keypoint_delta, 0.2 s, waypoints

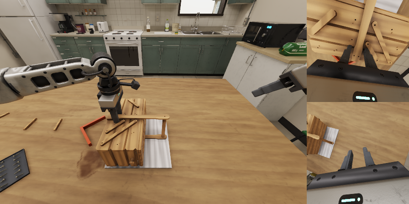R 342 192 297, -27 82 50, 88 0 48, 31. L -145 324 317, -1 100 0, 0 0 -100, 38. Base. Camera 481, 0 62 78, 100 0 0

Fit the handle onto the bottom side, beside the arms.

R500500500 L500500500500501507501501495 B500500500
